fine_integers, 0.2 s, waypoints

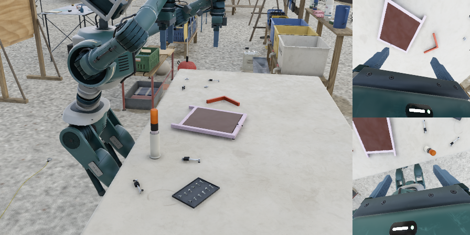R 332 -123 441, 0 0 -100, -4 -100 0, 110. L 503 210 385, 1 0 -100, -4 100 0, 110. Base. Camera 603 -1475 738, -15 90 -41, 99 17 1
33245,-12271,44086,-31387,609,6,11000,50329,20969,38463,-660,31339,13,11000,0,0,0

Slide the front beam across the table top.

33417,-13256,42086,-31184,3614,3,11000,51486,20156,36463,-3353,30817,-251,11000,41,-31,1
